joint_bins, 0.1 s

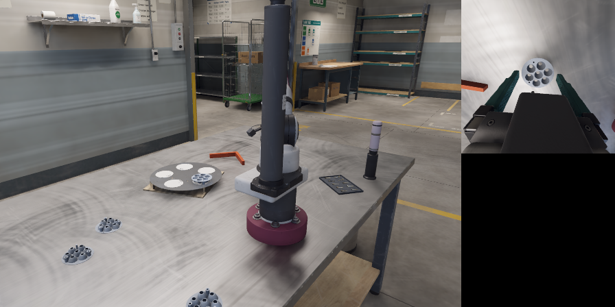R joints 53 41 106 -10 38 58, 240 -316 34, 0 0 -100, -87 50 0, 80. Camera -425 704 510, 61 -72 -33, -77 -64 -1

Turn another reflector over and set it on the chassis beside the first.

128 128 128 128 127 128 255
